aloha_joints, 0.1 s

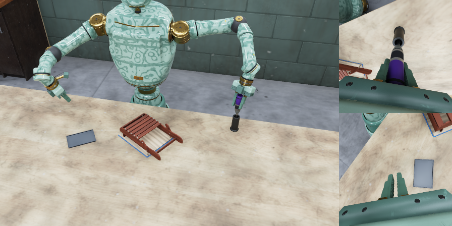R joints 68 46 -51 81 148 -145 131, 482 -292 192, -32 27 -91, 65 76 0, 9. L joints 62 109 -77 97 134 -62 -35, 329 597 180, 30 -18 -94, 51 86 0, 31. Torso joints 313. Base. Camera 1659 533 1214, -74 -17 -65, -22 98 0
[1.086, 1.908, -1.352, 1.693, 2.331, -1.086, -0.615, 0.28, 1.183, 0.795, -0.882, 1.419, 2.590, -2.523, 2.289, 0.09, 0.313, 0.000, 0.000, 0.000]

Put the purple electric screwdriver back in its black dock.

[1.082, 1.897, -1.388, 1.689, 2.319, -1.038, -0.644, 0.00, 1.182, 0.796, -0.881, 1.419, 2.590, -2.523, 2.289, 0.09, 0.314, 0.000, 0.000, 0.000]
